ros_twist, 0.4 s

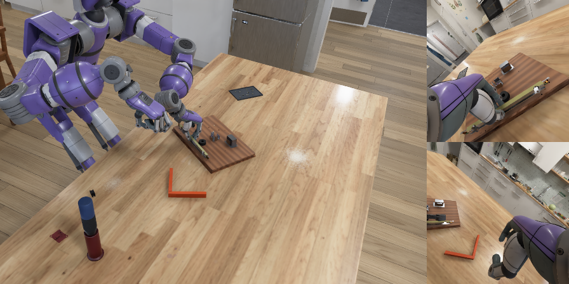R 536 -298 1031, 1 0 -100, 98 18 1, 19, tips 17 23 106, 17 71 108, 6 43 74, -10 40 66. L 528 -6 814, 0 1 -100, -53 -85 -1, 4, tips 15 -35 124, 23 -54 125, 6 -54 126, -10 -43 55. Base. Camera 1045 -1067 1717, -29 73 -62, 90 42 8

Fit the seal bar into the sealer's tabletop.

right_twist: {linear: {x: 0.000, y: 0.000, z: 0.000}, angular: {x: 0.00, y: 0.00, z: 0.00}}
right_gripper: {position: 0.019}
right_thumb: {thumb_x: 0.000, thumb_y: 0.000, thumb_z: 0.000}
right_index: {index_x: 0.000, index_y: 0.000, index_z: 0.000}
right_middle: {middle_x: 0.000, middle_y: 0.000, middle_z: 0.000}
right_ring: {ring_x: 0.000, ring_y: 0.000, ring_z: 0.000}
left_twist: {linear: {x: 0.000, y: 0.002, z: -0.011}, angular: {x: 0.00, y: 0.00, z: 0.00}}
left_gripper: {position: 0.000}
left_thumb: {thumb_x: 0.000, thumb_y: 0.000, thumb_z: 0.000}
left_index: {index_x: 0.000, index_y: 0.000, index_z: 0.000}
left_middle: {middle_x: 0.000, middle_y: 0.000, middle_z: 0.000}
left_ring: {ring_x: 0.000, ring_y: 0.000, ring_z: 0.000}
cmd_vel: {linear: {x: 0.000, y: 0.000}, angular: {z: 0.000}}
